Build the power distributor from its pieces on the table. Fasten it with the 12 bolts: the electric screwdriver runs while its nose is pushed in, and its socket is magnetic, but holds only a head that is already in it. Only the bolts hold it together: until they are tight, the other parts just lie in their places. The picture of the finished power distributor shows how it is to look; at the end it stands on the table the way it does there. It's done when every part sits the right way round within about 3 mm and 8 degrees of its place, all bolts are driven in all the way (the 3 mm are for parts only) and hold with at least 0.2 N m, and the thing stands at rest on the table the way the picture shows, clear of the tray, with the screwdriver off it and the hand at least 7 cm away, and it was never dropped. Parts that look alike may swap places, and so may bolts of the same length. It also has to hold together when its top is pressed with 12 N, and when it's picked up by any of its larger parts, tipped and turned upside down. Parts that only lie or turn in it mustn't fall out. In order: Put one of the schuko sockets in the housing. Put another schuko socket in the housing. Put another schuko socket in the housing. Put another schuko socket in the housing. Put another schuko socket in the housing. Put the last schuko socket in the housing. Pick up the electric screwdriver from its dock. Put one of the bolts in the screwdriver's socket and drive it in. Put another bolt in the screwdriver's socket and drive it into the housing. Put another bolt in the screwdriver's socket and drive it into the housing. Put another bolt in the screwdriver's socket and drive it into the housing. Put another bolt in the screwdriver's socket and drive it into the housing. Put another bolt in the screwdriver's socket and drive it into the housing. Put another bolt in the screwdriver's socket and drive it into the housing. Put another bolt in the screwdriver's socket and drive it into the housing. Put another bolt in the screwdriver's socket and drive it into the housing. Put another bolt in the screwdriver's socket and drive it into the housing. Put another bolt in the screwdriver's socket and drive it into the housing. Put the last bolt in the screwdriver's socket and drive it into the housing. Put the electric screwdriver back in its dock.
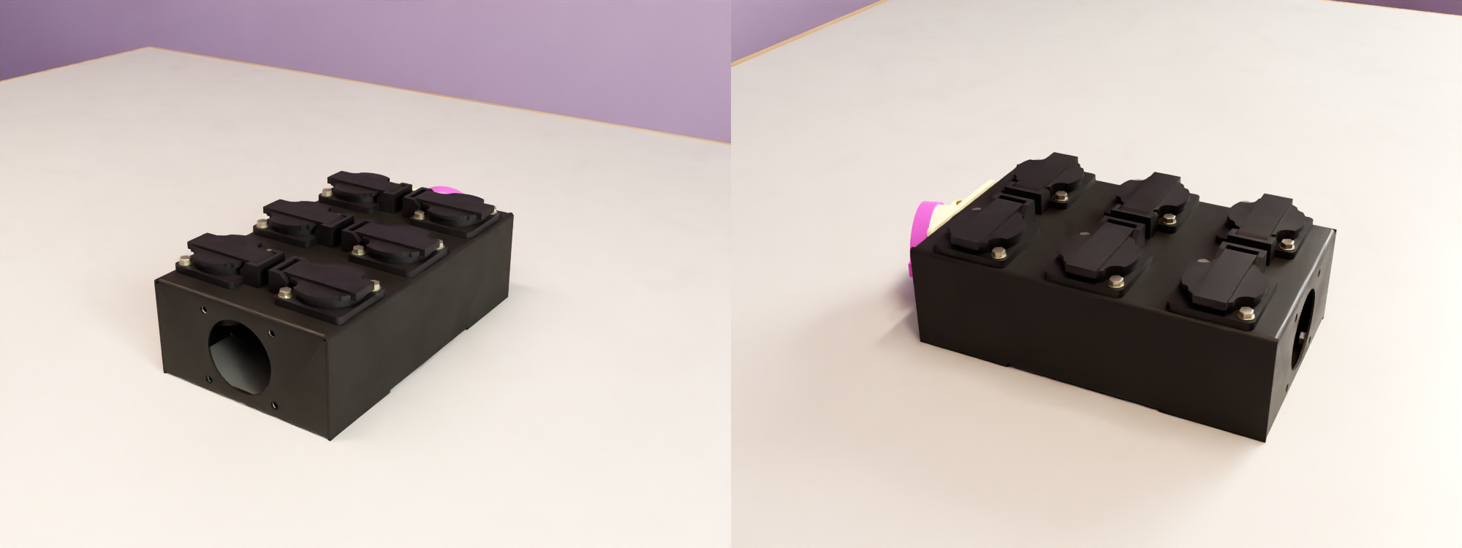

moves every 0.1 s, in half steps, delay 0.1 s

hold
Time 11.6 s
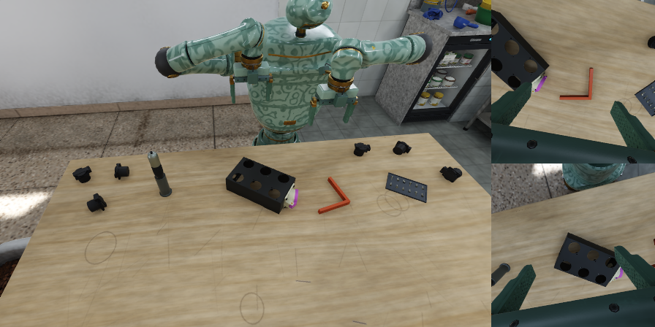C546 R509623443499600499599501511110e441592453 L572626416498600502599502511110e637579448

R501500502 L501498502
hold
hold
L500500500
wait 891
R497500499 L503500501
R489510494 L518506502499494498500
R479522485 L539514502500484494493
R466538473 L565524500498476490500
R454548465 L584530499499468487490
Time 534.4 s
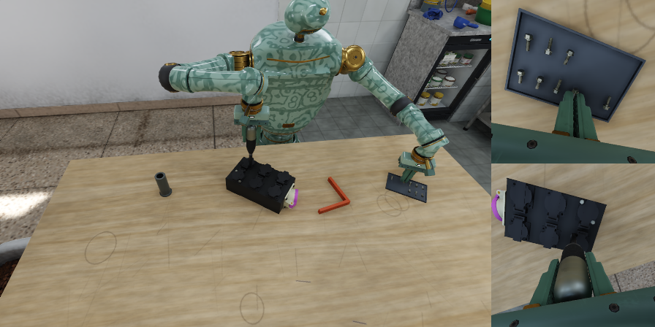C546 R508647417501600499400501506034e443602447 L668698414501600497407502537003e678656484

R500508500
hold
R498508501
hold
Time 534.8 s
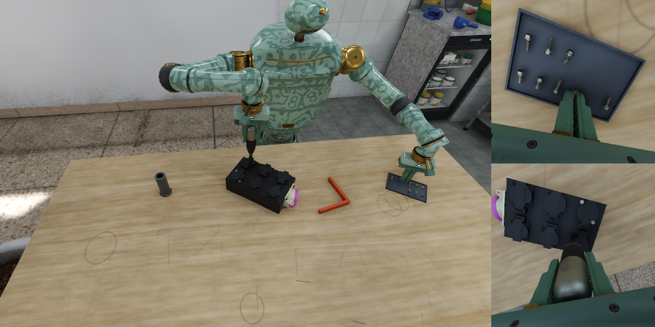C546 R508647417501600499400501506034e443602447 L668698414501600497407502537003e678656484

R500508500
R500508500
hold
R498508501
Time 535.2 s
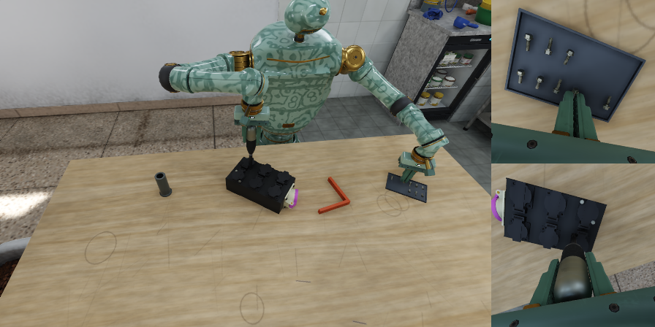C546 R508647417501600499400501506034e443602447 L668698414501600497407502537003e678656484

hold
R500510500
hold
R500508500
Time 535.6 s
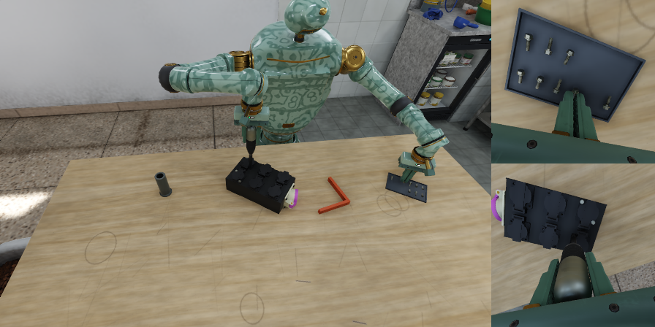C546 R508648417501600499400501506034e443602447 L668698414501600497407502537003e678656484

hold
R498508501
hold
hold
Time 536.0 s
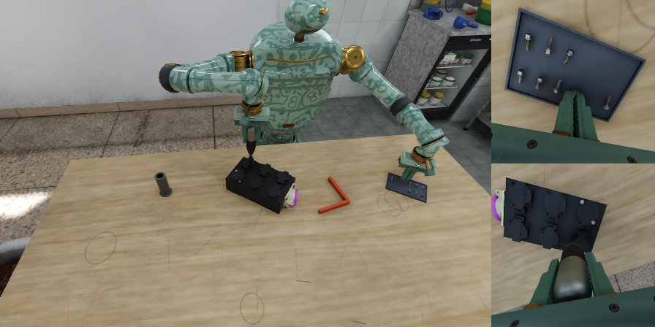C546 R508648417501600499400501506034e443602447 L668698414501600497407502537003e678656484

R500508500
R500510500
hold
hold
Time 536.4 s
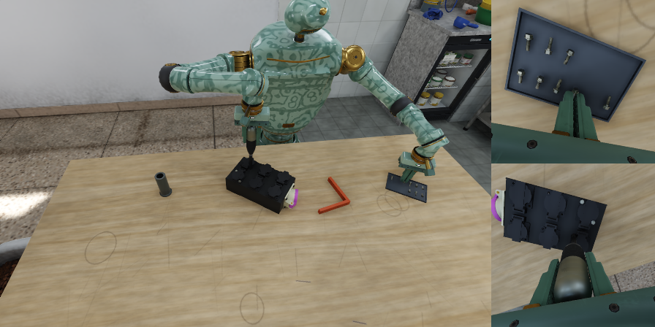C546 R508648417501600499400501506034e443602447 L668698414501600497407502537003e678656484

hold
hold
hold
Re501542491
hold
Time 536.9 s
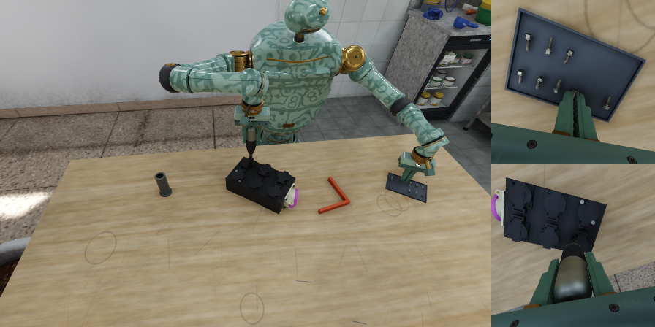C546 R508648417501600499400501506034e444605446 L668698414501600497407502537003e678655484

hold
hold
hold
hold
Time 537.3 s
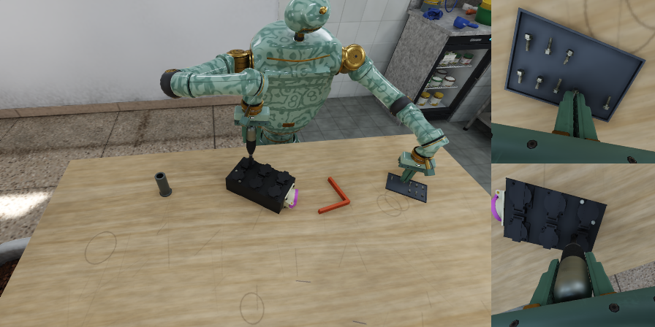C546 R508648417501600499400501507034e444607446 L668698414501600497407502537003e678655484

R498504501 L500488500
R498498501 L500468500
R498484501 L492450501500488504500
R500470500 L480442504502470510500
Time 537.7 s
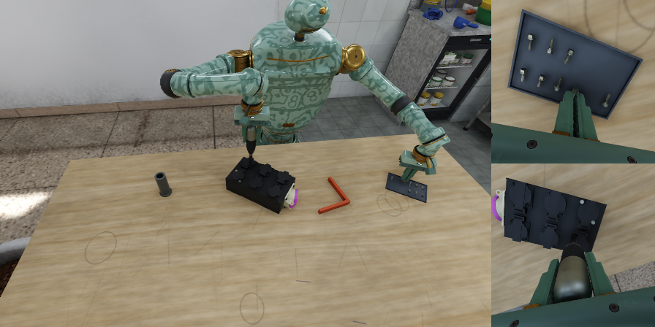C546 R508647417501600499400501506034e443606446 L668694414501600497407502536003e679652484

R501446502 L469454504503450514500
R503424503 L460476503505434519500
R524432501 L453492501506426521500
R556460500 L453496501507424523500
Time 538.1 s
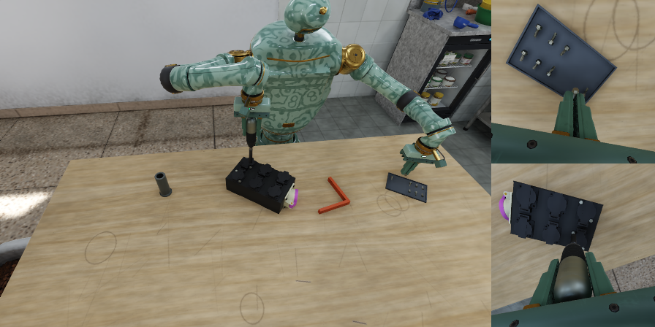C546 R508635417501600499400501507034e447599445 L660686414491600498401491496003e682647483

R579486499 L453494501507424523500
R588496500 L452494504511424523500
R590500499 L452492504516426524500
R589500497 L454492503520428524500e503504503
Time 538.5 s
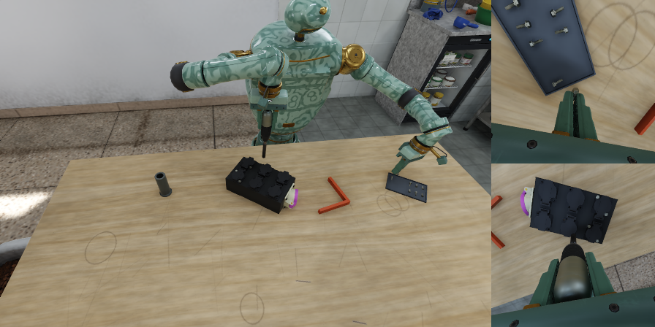C546 R525632416501600500400501506034e461597436 L650685414476597496421478443003e683646485

R589502497497500499500 L454494503523428525500
R589502497 L453496501523428525500
R587500498 L454492503526430526500
R585498499 L452494504530430527500
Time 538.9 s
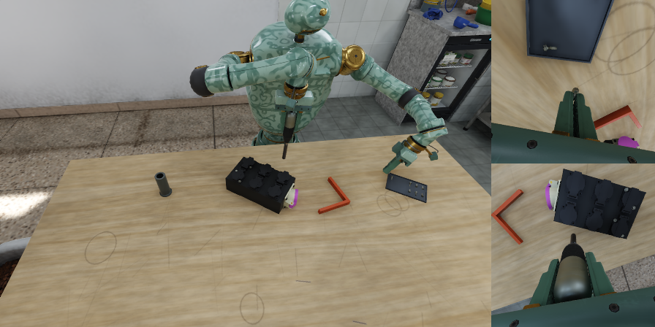C546 R544633416501600499400501507034e478596429 L640684414461592495465480408003e684646487

R585500499 L452494504532432526500
R584500499 L454492503536436527500
R568500499 L454492503539438528500
R549498500 L453492501540436530500
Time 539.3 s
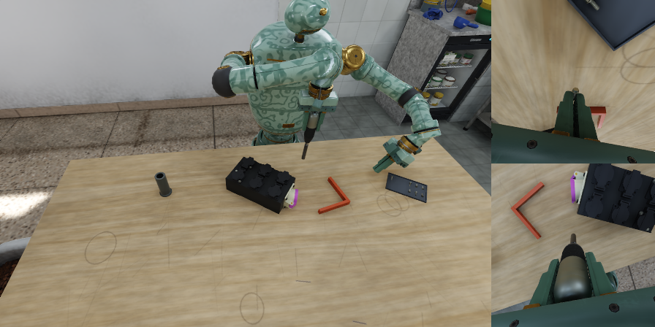C546 R563633415500600499400500506034e495595428 L630683414445583494521507403003e684646487

R528498500 L452492504541438529500
L454490503543440528500
L454490503546444529500
L454490503549446530500
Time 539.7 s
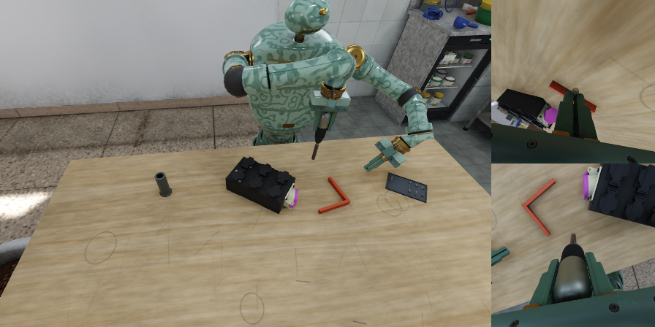C546 R567634415501600499400501506034e498595428 L620681414432572492555543429003e684647488

L455490505551448531500
L455490505554450533500
L455492505556452532500
L454490503556454532500
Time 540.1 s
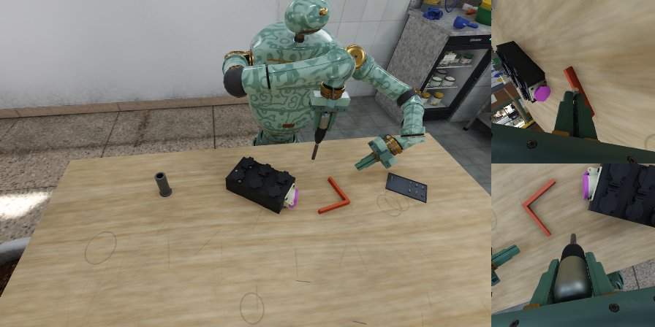C546 R567634415501600499400501506034e498595427 L612680415421560490560574469003e684648489

L454490503557456531500
L456490502560460532500
L457490504562464531500
L457490504563466533500
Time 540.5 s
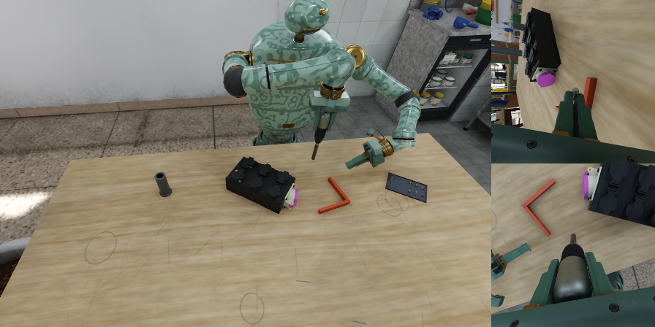C546 R567634415501600499400501506034e498595427 L602679416412546487543588522003e683650488

L457490504562468531500
L458490504562470531500
L460490503559474530500
L463492504556480527500
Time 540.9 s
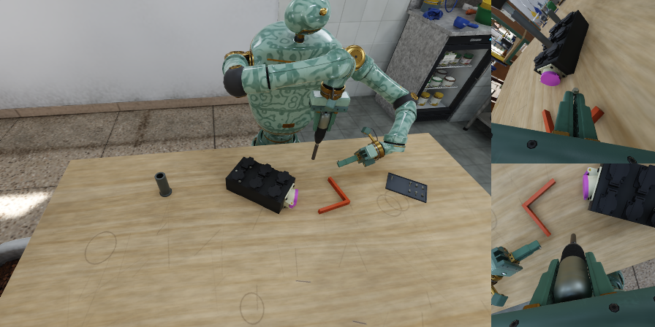C546 R567634415501600499400501506034e498595427 L592677416406529483509570571003e681653487

L465492503555484526500
L467492502556486527500
L467490502554486528500
L467492502553486526500e479528502
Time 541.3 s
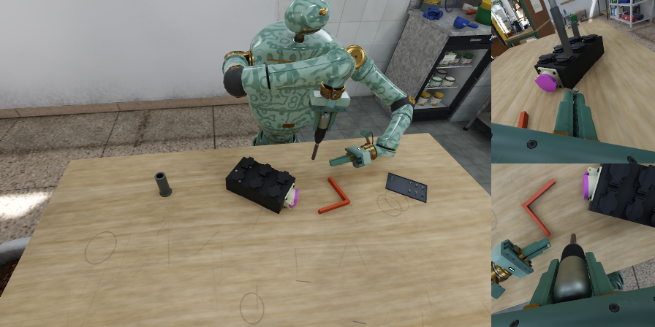C546 R567634415501600499400501506034e498595427 L585676417403518483491539591003e678656485

L462492502548488524500e474540504
L459494499540490521500
L454496497529494514500
L452496493516496507500
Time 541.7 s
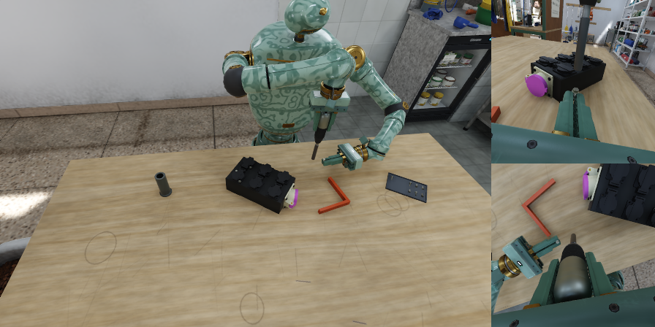C546 R567634415501600499400501506034e498595428 L576674417402508479480503598003e673662484

L455498494505498502500
L462500496
L475500497
hold
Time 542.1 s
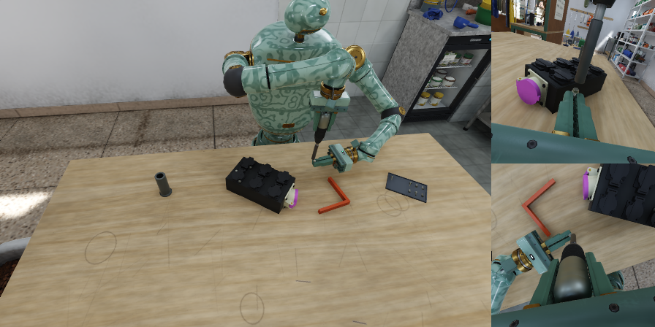C546 R567634415501600499400501506034e498595428 L568674415403507479479500598003e669664479

L498498501
hold
hold
hold
L501498502
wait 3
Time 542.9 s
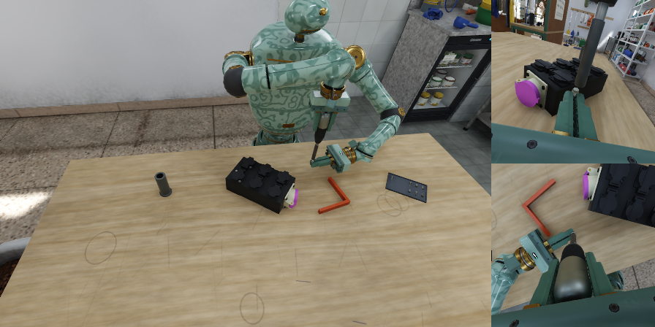C546 R567634415501600499400501506034e498595428 L568674415403507479479500598003e669664479

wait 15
R500498500
R499504498
R499508498
R497508499
R498508501
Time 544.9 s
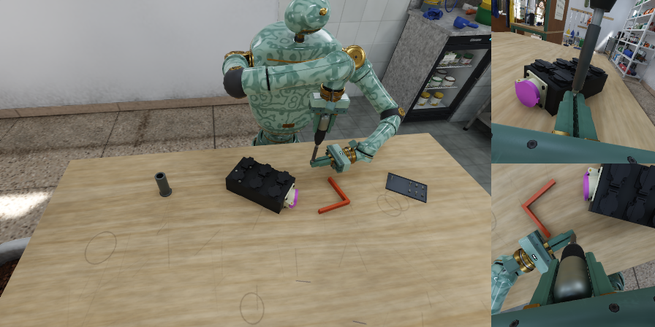C546 R567635415501600499400501506034e498596427 L568674415403507479479500598003e669664479

R501508502
R501510502
hold
hold
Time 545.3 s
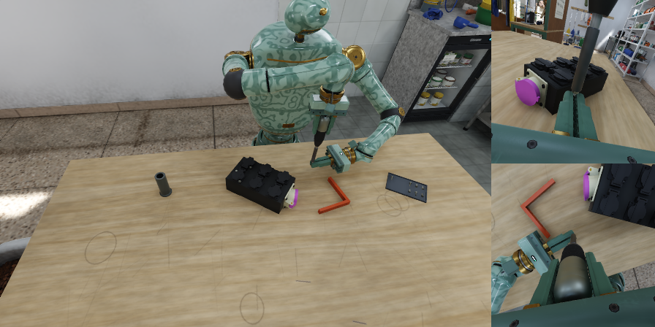C546 R567637415501600499400501506034e498597427 L568675415403508479479500598003e669664479

R498504501
R501506502
hold
R501506502
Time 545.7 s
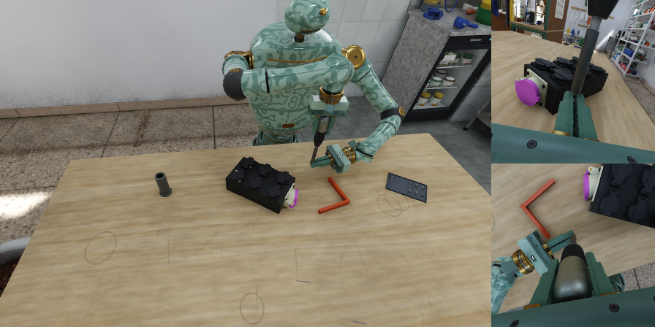C546 R567637415501600499400501506034e498597427 L568675415403508479479500598003e669663479

hold
R498506501
hold
R499506503
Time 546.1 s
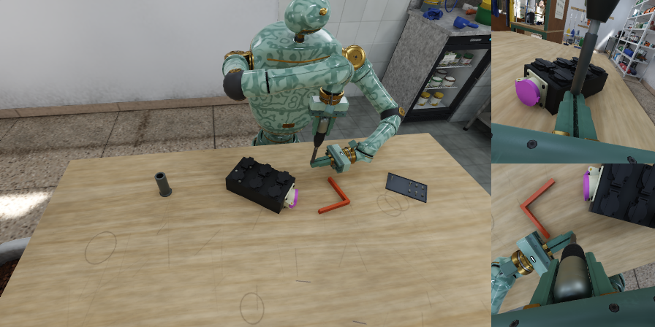C546 R567638414501600499400501506034e497597427 L568675415403508479479500598003e669664479

R501506502
R501506502
L498494501501500502506
R501506502
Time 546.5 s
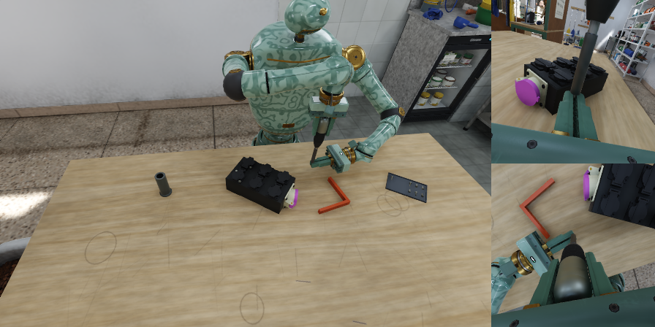C546 R567638414501600498400501506034e498598427 L568675415403508479479500598004e669664479

R499508503 L499496503
hold
hold
L500492500
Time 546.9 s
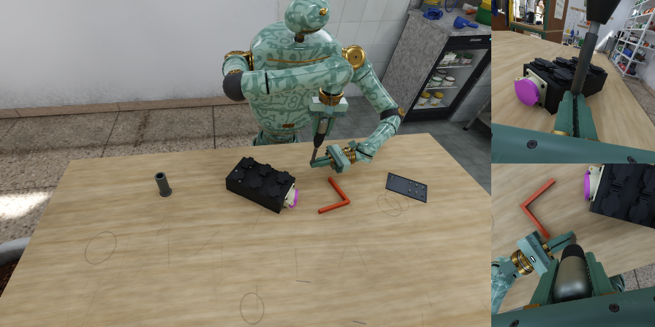C546 R567638415501600499400501506034e497598427 L567675415403508479479500598003e669664479

hold
hold
Re496458512 L500496500
L500494500
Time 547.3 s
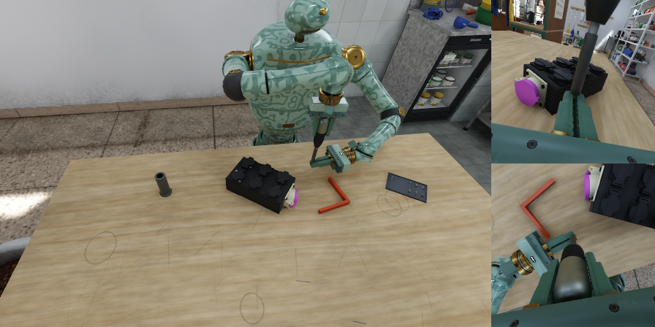C546 R567638414501600499400501506034e497595428 L567675415403508479479500598004e669663479

hold
hold
L500496500499498503500
hold
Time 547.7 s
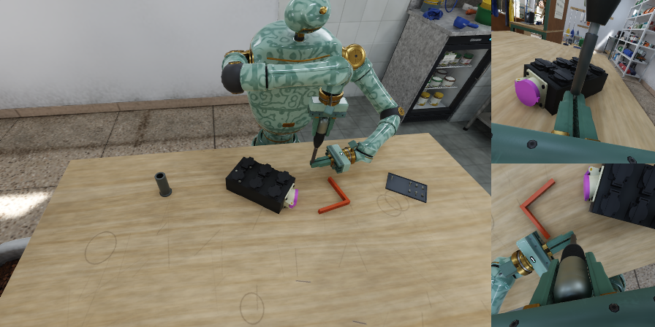C546 R567638414501600498400501506034e497592428 L568675415403508479479500598004e668663479

hold
hold
hold
hold
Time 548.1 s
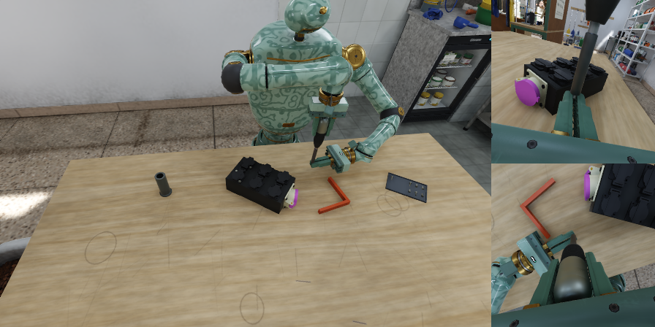C546 R567638415502600498400502506034e496592428 L568675415403508479479500598004e668663479

hold
hold
hold
hold
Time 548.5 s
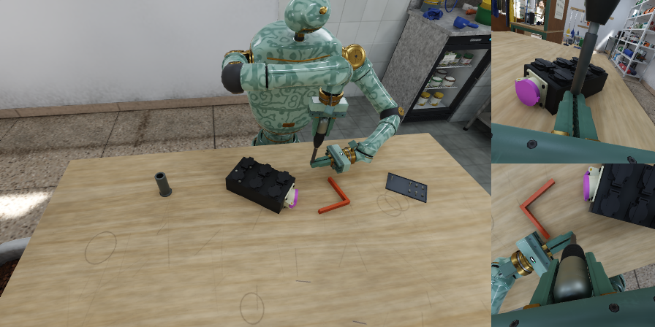C546 R566638415501600498400501506034e497592428 L568675415403508479479500598003e668663480

hold
hold
hold
hold
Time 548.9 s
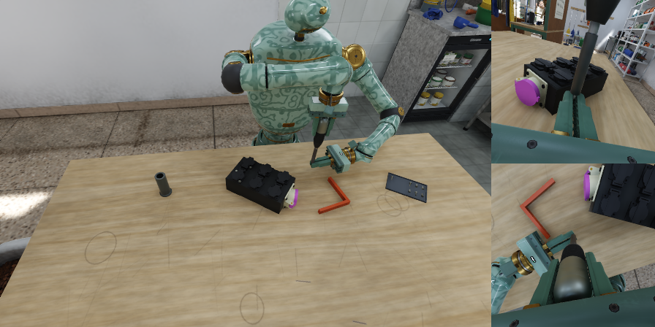C546 R567638415501600498400502506034e496592428 L568675415403508479479500598004e668664480

hold
hold
hold
hold
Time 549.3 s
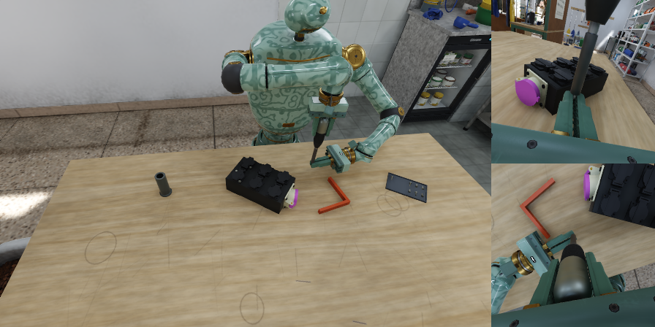C546 R567638415502600498400502506034e496592428 L568675415403508479479500598004e668663479

hold
R501506502 L500494500501500502514
L498494501501500502512
hold
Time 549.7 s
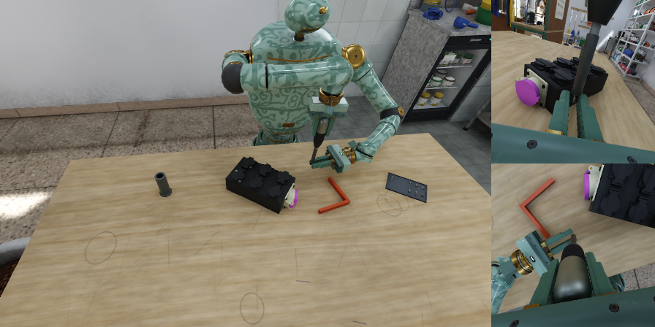C546 R567639414500600499400500506034e497592428 L567674415403508479479500598015e668663479

hold
L503502503
L517502506
R498494501 L536504509497500499500
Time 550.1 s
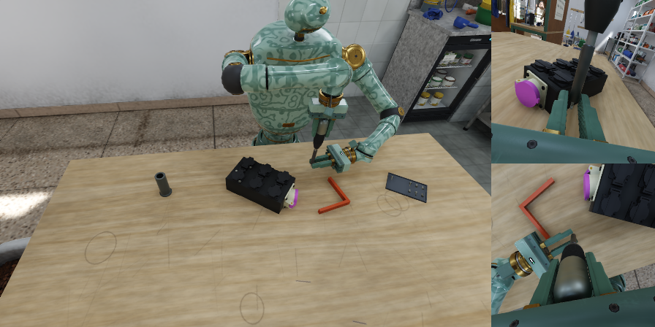C546 R567639414501600499400501506034e497593428 L569674415403507479479499598015e669663480

R490486497 L556504510484502493500
R480476493 L568504508471506486500
R457478483 L562506504453512478500
R434488470 L549506498437516471500
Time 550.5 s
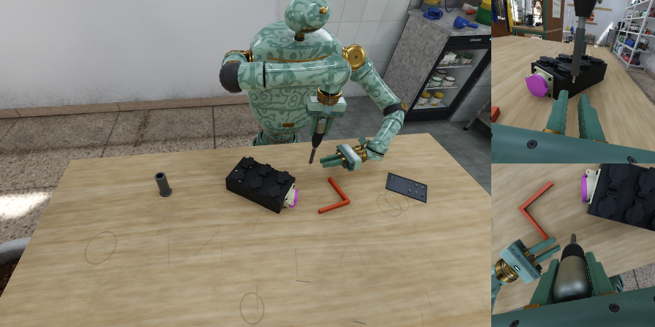C546 R562636412501600498400501506034e493591429 L582675417403512481484521596015e674661486

R421496462 L540506493429518468500
R418496461 L540506493428518466500
R417496464 L543506494430520465500
R418496466 L545506493431522467496
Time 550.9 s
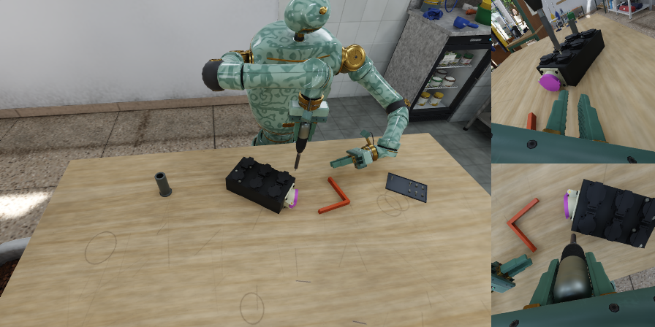C546 R545636404501600499400501506034e479591431 L591677415405527483507568573015e677658487

R417496464 L542504492432528469500
R419496463 L541506495434532468496
R420496465 L540506493436534467500
R421496464 L542506492436534467500
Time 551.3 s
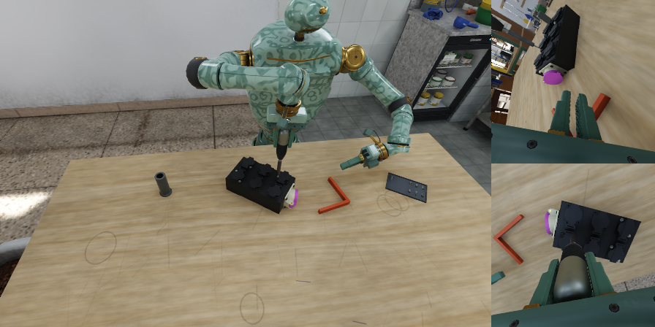C546 R528636396501600499400501506034e467591435 L600678413410542487537589528009e678656487

R429498468 L542504492436536469500
R440504472 L543506494438538469500
R460512481 L543506494441542470500
R480520493 L543504494443546471500
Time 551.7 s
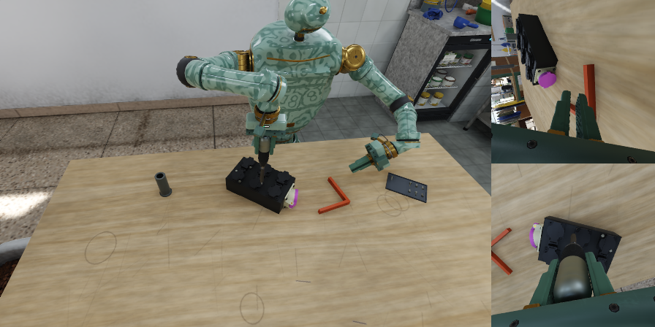C546 R515638390501600499400501506034e461592438 L609679411418556489557578474009e679655487

R493522498 L545504493445550470500
R498518501 L545504493445550470500
R501510502 L543504494445550470500
L543506494447552469500
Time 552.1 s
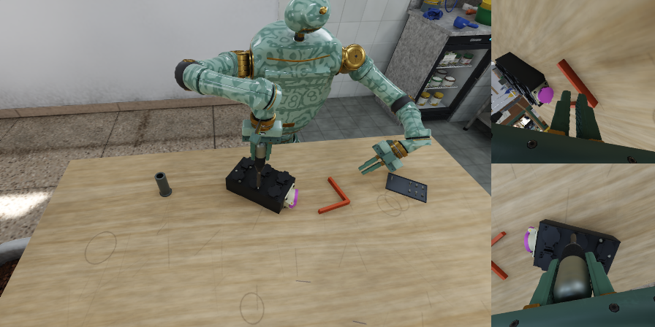C546 R514642389501600499400501506034e460595437 L618680409428569491552545427009e679654485

L545504493451556470500
L545504493454558471500
L543504496457560472500
L543502496459562473500
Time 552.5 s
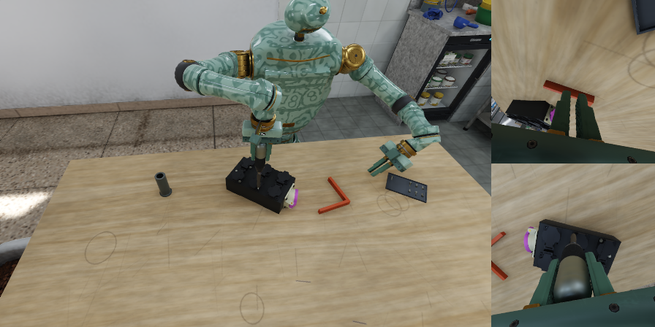C546 R514642389501600499400501506034e460595437 L627681408441581493520506402009e678653482

L545502493459564473500
L544502491461564472500
L545502493464566473500
L543502496466568475500
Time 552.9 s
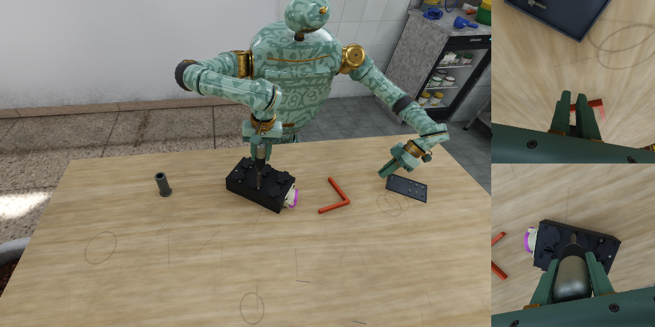C546 R514642389501600499400501506034e460595437 L637681406455589494471479407009e677651480

L543504496471570475500e492506484
L543502494473572476500
L545502493475572475500
L545502493475572475500
